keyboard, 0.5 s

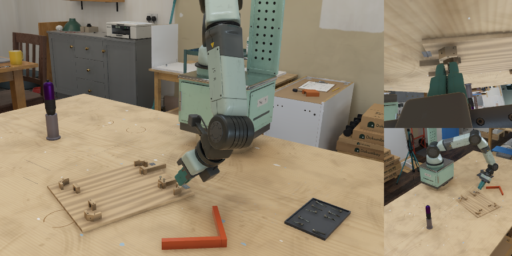R -13 428 864, -44 73 52, -73 5 -68, 6. Camera 485, 1 33 95, 100 -2 0

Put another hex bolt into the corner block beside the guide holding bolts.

> f4 x6
